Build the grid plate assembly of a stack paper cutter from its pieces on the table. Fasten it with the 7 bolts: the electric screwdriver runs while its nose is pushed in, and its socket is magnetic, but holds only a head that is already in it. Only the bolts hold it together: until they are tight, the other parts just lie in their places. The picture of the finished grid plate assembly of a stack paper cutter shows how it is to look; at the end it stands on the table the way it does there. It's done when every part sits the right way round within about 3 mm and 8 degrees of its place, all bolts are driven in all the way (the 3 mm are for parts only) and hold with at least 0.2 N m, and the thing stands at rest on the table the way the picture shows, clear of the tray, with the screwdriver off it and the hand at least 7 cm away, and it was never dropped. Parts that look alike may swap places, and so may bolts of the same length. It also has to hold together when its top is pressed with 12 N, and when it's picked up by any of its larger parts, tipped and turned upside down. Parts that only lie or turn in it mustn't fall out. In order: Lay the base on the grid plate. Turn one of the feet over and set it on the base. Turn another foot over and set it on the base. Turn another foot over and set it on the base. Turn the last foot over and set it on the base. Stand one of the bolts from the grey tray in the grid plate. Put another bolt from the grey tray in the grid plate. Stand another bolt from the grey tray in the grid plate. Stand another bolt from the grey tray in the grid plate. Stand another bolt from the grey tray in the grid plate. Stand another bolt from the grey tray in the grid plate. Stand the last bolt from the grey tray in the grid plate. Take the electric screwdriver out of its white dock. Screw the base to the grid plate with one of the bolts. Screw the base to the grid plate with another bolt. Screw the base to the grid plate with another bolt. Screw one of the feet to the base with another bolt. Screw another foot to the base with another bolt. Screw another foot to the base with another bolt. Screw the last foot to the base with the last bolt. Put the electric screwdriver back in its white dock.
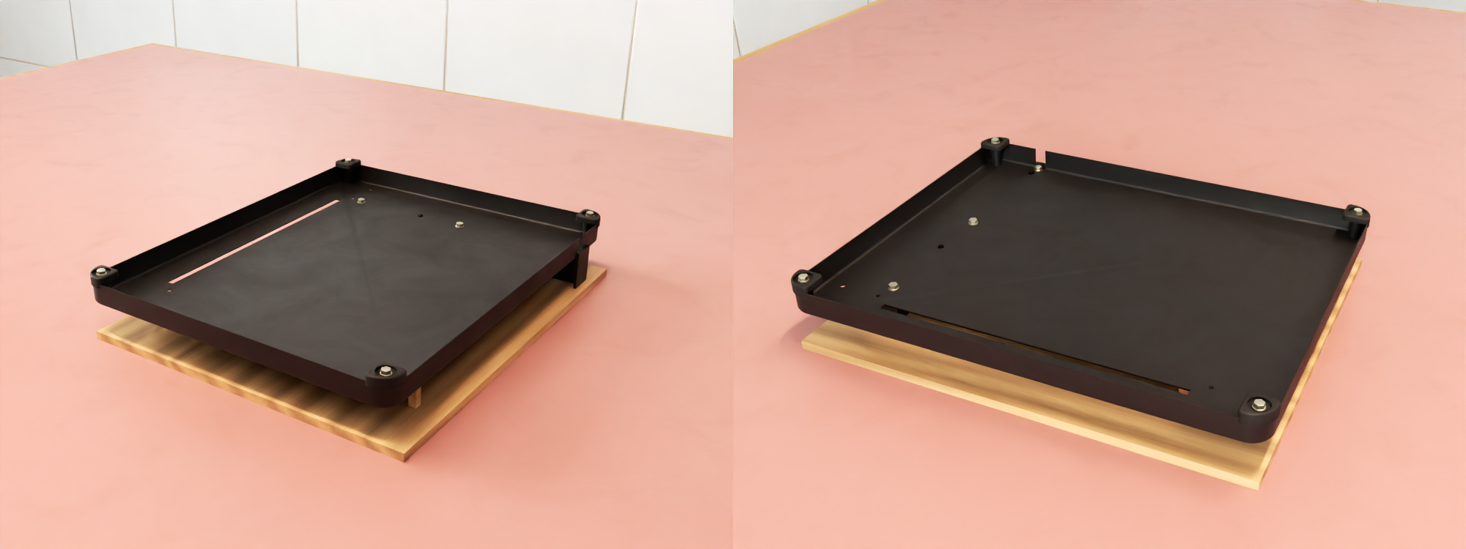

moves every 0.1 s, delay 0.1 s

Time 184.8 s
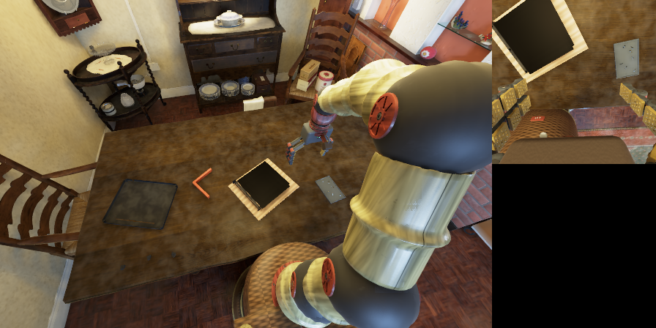C554 R563659381501600499597500523132e550531294

R500499499
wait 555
B499503500
B497510500
R499498498 B495521500
R497497497 B492532500
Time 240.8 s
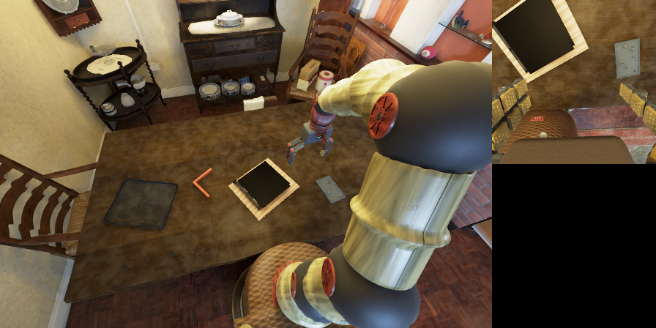C554 R562659380500600499597500523132e549531293

B490542500
B488549500
B487554500
B486556500
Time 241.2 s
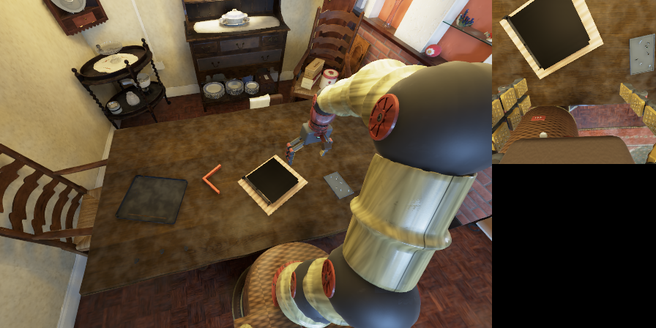C554 R562658380501600499597500523132e549531293

B486556500
B487553501
B489547501
B491538500
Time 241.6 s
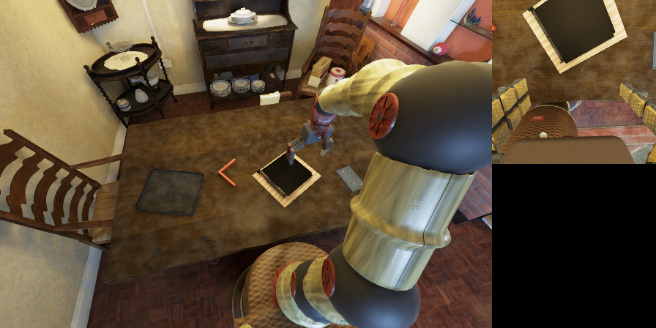C554 R563658381501600499597500523132e550531294

B493528500
B495516500
hold
hold
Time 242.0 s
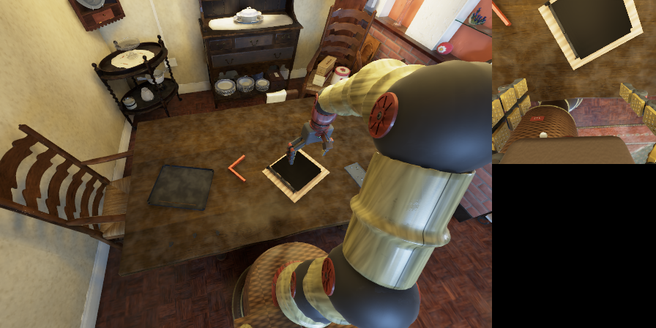C554 R564658381501600499597499523132e552531295

hold
hold
hold
hold
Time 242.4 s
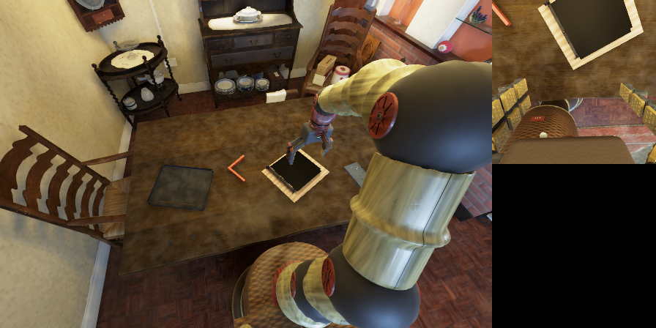C554 R563659381500600499597500523132e549531294

hold
hold
hold
hold
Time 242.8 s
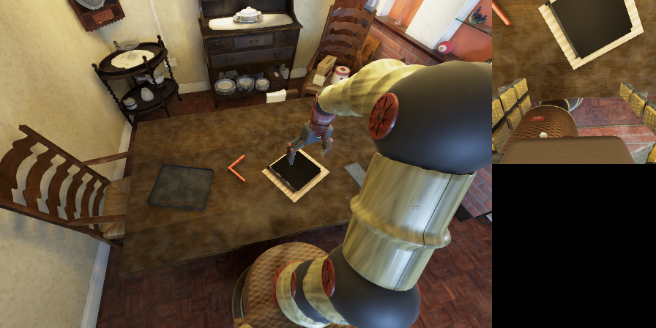C554 R563658381501600499597500523132e550531294

hold
R500500499
R500504499e500507503
R500510499e500513503
R500516498e500519502
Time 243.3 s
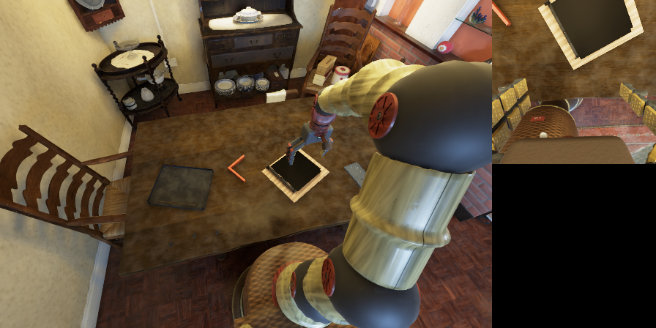C554 R563659381501600499597500523132e550531294

R500520499e500523502
R500525499e500528502
R500528499e500531502
R500531499e500534502
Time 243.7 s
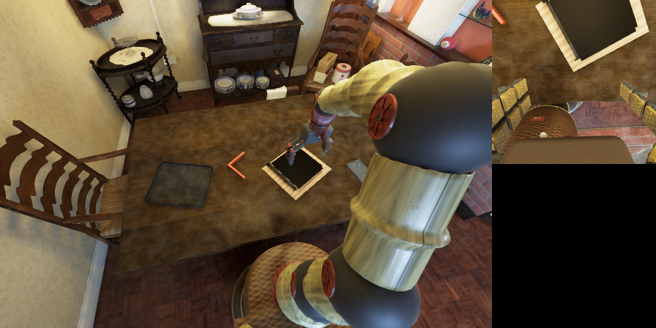C554 R563659381501600499597500523132e550531294

R500535498e500537502
R500537499e500539502
R500537499e500540502
R500537499e500540501
